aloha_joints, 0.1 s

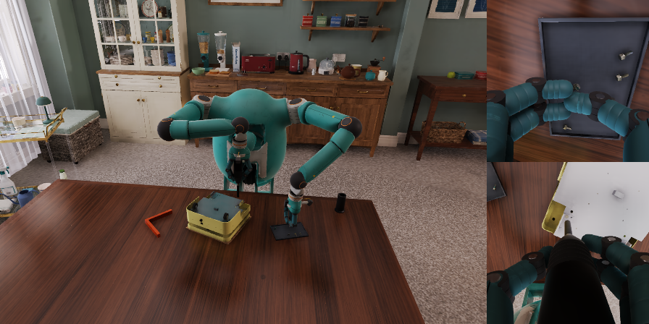R joints 93 37 -65 111 -87 98 -2, 358 -18 234, -1 -3 -100, 9 -100 3, 22, tips 0 -20 146, 12 21 146, -12 18 147. L joints 92 61 -112 108 90 -48 -104, 391 215 26, -6 -8 -99, 97 23 -8, 0, tips 0 5 129, 12 -4 130, -12 -4 130. Torso joints 480. Base. Camera 1551 108 922, -89 -8 -46, -9 100 1
[1.606, 1.065, -1.957, 1.888, 1.576, -0.833, -1.815, 0.00, 0.000, 0.005, 0.129, 0.012, -0.004, 0.130, -0.012, -0.004, 0.130, 1.618, 0.645, -1.136, 1.943, -1.521, 1.708, -0.029, 0.17, 0.000, -0.020, 0.146, 0.012, 0.021, 0.146, -0.012, 0.018, 0.147, 0.480, 0.000, 0.000, 0.000]

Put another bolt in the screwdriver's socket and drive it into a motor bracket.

[1.616, 1.077, -1.951, 1.896, 1.590, -0.846, -1.823, 0.00, 0.000, 0.004, 0.128, 0.012, -0.002, 0.129, -0.012, -0.003, 0.129, 1.619, 0.645, -1.135, 1.942, -1.519, 1.709, -0.029, 0.05, 0.000, 0.011, 0.129, 0.012, -0.007, 0.132, -0.012, -0.005, 0.136, 0.480, 0.000, 0.000, 0.000]
